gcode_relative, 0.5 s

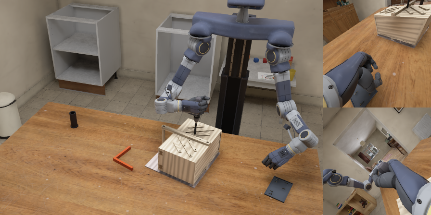R 393 -89 352, -71 71 3, 70 70 13, 0, tips 35 64 103, 20 38 67, 5 37 67, -9 33 63, -22 31 61. L 458 243 87, -29 -30 -91, -71 70 0, 4, tips 18 -33 106, 18 -60 108, 7 -44 74, -10 -40 66, -21 -39 59. Base. Camera 1864 79 1230, -81 -23 -53, -28 96 2

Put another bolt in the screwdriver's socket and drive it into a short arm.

T1 G91 G1 X-0.2 Y0.3 Z-0.8
T2 G91 G1 X0.0 Y0.0 Z0.0 A0.0 B0.0 C0.0 S3.9
